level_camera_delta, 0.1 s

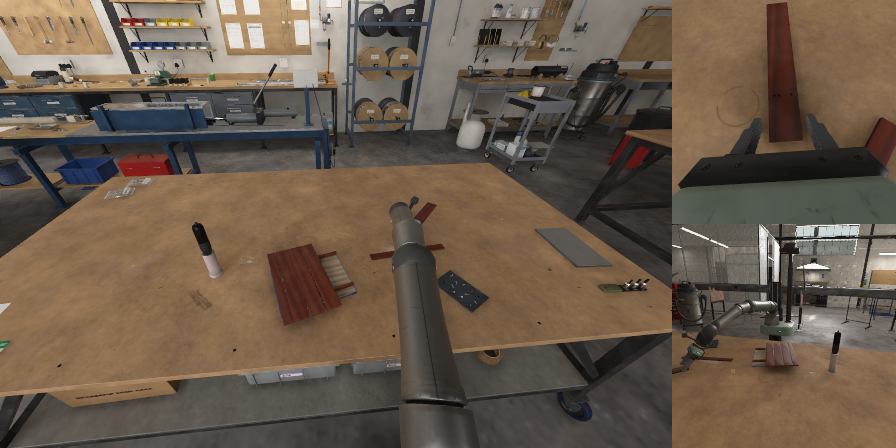R 320 677 874, 40 74 53, 80 0 -60, 64. Base. Camera 1455, 0 60 80, 100 0 0

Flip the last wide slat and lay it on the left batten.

R500500500500500500460
